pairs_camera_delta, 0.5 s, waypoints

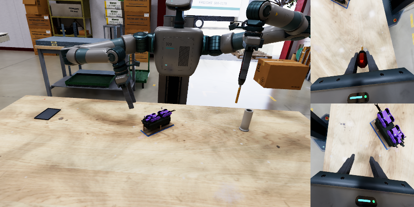R -121 -1 1018, 24 88 41, -6 43 -90, 60. L 388 -126 861, -4 90 43, 31 -40 86, 30. Base. Camera 527, 4 -90 -44

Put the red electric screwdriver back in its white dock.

R: position x=+0 y=+0 z=+0 rotation rx=+0.1 ry=+0.0 rz=+0.0 | L: position x=+69 y=+23 z=+9 rotation rx=+0.1 ry=+0.1 rz=-0.3 grip=-10 | base forward=+0 left=+0 turn_left=+0.0
